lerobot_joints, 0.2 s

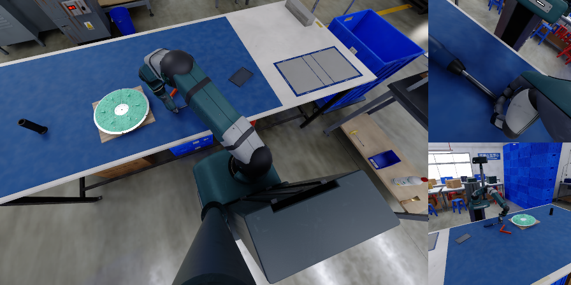R joints -27 58 72 76 -156, 536 208 2, 22 -17 -96, -97 -12 -20, 0, tips 18 40 106, 19 52 107, 7 45 63. Torso joints 556. Base. Camera -7 155 721, 34 -12 -93, -33 -95 0
{"j1.pos": -26.8, "j2.pos": 58.5, "j3.pos": 72.1, "j4.pos": 76.4, "j5.pos": -155.5, "grip.pos": 0, "thumb_x.pos": 17.8, "thumb_y.pos": 40.3, "thumb_z.pos": 106.5, "index_x.pos": 19.1, "index_y.pos": 52.3, "index_z.pos": 107.2, "middle_x.pos": 6.6, "middle_y.pos": 44.6, "middle_z.pos": 63.0, "t1.pos": 555.6, "forward.pos": 0.0, "left.pos": 0.0, "turn_left.pos": 0.0}

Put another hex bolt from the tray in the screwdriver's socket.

{"j1.pos": -26.5, "j2.pos": 57.7, "j3.pos": 73.8, "j4.pos": 75.3, "j5.pos": -155.9, "grip.pos": 0, "thumb_x.pos": 18.3, "thumb_y.pos": 46.6, "thumb_z.pos": 102.9, "index_x.pos": 20.1, "index_y.pos": 45.9, "index_z.pos": 103.1, "middle_x.pos": 6.6, "middle_y.pos": 44.7, "middle_z.pos": 63.0, "t1.pos": 555.6, "forward.pos": 0.0, "left.pos": 0.0, "turn_left.pos": 0.0}
